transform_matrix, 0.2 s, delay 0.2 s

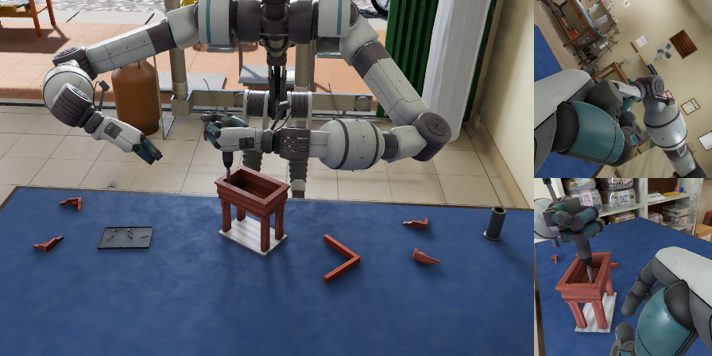R 584 -305 1012, -39 47 -79, 69 72 8, 2, tips 24 42 133, 27 75 135, 9 54 93. L 539 -158 1097, -66 -75 0, -75 66 1, 0, tips 48 -77 128, 30 -52 81, 8 -50 81. Base. Camera 1868 103 1803, -83 -6 -55, -7 100 0
right matrix: -0.607 0.692 -0.391 0.584 0.518 0.718 0.465 -0.305 0.603 0.080 -0.794 1.012; gripper: 0.002; thumb: 0.024 0.042 0.133; index: 0.027 0.075 0.135; middle: 0.009 0.054 0.093
left matrix: 0.003 -0.753 -0.658 0.539 -0.006 0.658 -0.753 -0.158 1.000 0.006 -0.002 1.097; gripper: 0.000; thumb: 0.048 -0.077 0.128; index: 0.030 -0.052 0.081; middle: 0.008 -0.050 0.081
base: 0.000 0.000 0.000

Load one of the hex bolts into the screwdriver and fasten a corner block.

right matrix: -0.607 0.692 -0.392 0.585 0.518 0.718 0.465 -0.305 0.603 0.080 -0.794 1.011; thumb: 0.025 0.043 0.133; index: 0.027 0.074 0.135; middle: 0.009 0.054 0.092
left matrix: 0.013 -0.752 -0.659 0.542 0.004 0.659 -0.752 -0.155 1.000 0.007 0.012 1.102; thumb: 0.046 -0.079 0.126; index: 0.031 -0.058 0.072; middle: 0.008 -0.055 0.073
